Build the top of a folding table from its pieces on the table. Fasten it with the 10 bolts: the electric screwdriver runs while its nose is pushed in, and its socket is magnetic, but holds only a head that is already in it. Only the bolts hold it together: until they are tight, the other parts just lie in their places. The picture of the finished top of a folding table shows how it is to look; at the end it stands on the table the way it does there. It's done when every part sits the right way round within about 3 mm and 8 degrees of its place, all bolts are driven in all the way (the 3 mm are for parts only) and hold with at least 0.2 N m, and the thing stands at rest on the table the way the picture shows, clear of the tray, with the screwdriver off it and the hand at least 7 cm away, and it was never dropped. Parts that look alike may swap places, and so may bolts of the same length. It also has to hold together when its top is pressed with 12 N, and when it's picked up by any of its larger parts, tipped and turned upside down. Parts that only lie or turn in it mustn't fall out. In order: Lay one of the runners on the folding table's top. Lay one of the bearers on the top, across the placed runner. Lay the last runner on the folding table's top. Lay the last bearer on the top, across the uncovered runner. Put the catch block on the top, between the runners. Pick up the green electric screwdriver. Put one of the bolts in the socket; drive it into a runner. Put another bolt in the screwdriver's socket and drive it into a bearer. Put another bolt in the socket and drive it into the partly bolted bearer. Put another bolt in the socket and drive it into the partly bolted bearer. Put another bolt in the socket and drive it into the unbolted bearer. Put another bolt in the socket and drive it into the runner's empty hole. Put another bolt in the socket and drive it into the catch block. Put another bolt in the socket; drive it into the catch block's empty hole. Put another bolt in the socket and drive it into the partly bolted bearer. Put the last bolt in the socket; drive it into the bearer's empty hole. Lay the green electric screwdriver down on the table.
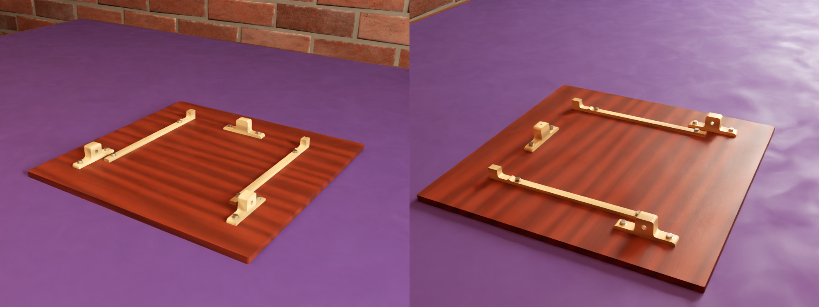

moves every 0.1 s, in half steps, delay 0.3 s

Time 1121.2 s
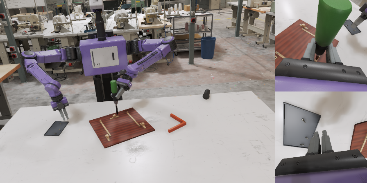C526 R374691559516598489587491548010e309609625 L451663572444547432423500563031e547608654

R472540504483484503500
R485544502491490501500
R494536501
hold
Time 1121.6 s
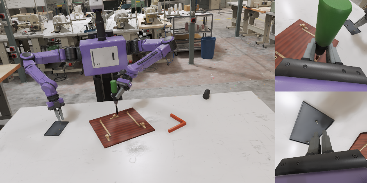C526 R367695560517596476579502562010e303614633 L451663573444547432423500563031e547608654

hold
hold
hold
hold
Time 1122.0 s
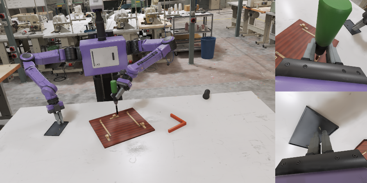C526 R367698560517596476578502563010e303615633 L451663572444547432423500563031e547608654

hold
hold
hold
hold
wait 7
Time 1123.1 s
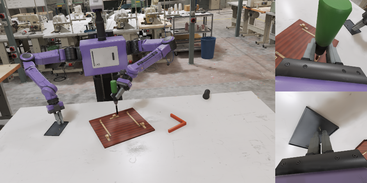C526 R367698560517595476578502563010e303615633 L451663572444547432423500563031e547608654

hold
hold
hold
hold
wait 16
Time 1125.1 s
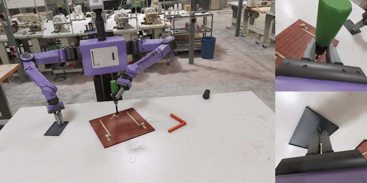C526 R367698560517595476578502563010e303615633 L451663572444547432423500563031e547608654

hold
hold
hold
hold
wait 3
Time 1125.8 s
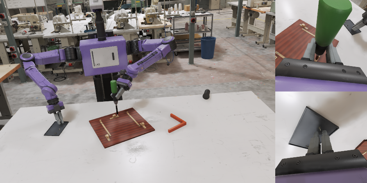C526 R367698560517595476578502563010e303615633 L451663572444547432423500563031e547608654

hold
R498504501 L501500502
R499508503 L501504502
R499512503 L503506501
R501512502 L503506501
R500512500 L503506501
L501506502
R500506500
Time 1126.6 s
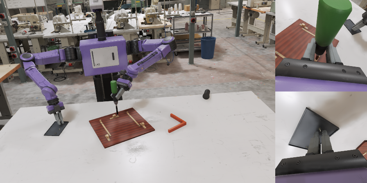C526 R367699560517596476578502563010e304615633 L451664572444547432423500563031e547609654

hold
hold
hold
R500502500500500500490
